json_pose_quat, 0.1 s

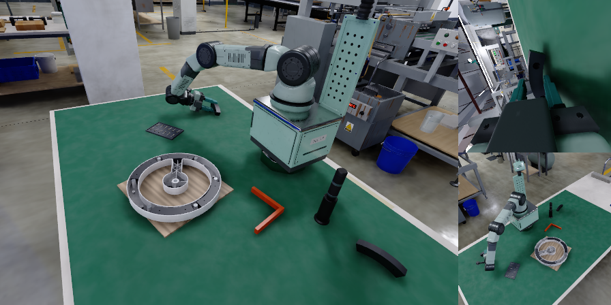R 59 -509 34, -91 23 -34, 33 -9 -94, 37. Camera 659 572 616, -45 -68 -58, -85 52 6
{"arm": {"position": [0.059, -0.509, 0.034], "rotation": [0.453, -0.648, -0.501, 0.352], "gripper": 0.037}}

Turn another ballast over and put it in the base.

{"arm": {"position": [0.070, -0.511, 0.041], "rotation": [0.450, -0.650, -0.503, 0.350]}}
